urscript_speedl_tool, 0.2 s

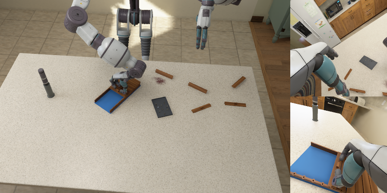R -164 1342 1149, -14 97 -18, -75 1 66, 21, tips 24 28 133, 25 84 135, 9 54 92. L 300 936 1181, -1 100 0, 8 0 100, 119, tips 21 14 152, 30 -130 154, 6 -130 154. Base. Camera 1376, 1 77 63, 100 -1 0

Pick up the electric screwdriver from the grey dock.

speedl(in_tool([0.000, 0.004, -0.074, 0.00, 0.00, 0.00]), a=5) # right
rq_move(218) # right
set_thumb([0.000, 0.007, 0.000]) # right
set_index([-0.001, -0.007, 0.001]) # right
set_middle([0.000, -0.002, 0.005]) # right
speedl(in_tool([0.000, 0.000, 0.000, 0.00, 0.00, 0.00]), a=5) # left
rq_move(0) # left
set_thumb([0.000, 0.000, 0.000]) # left
set_index([0.000, 0.000, 0.000]) # left
set_middle([0.000, 0.000, 0.000]) # left
set_base([0.000, 0.000, 0.00])
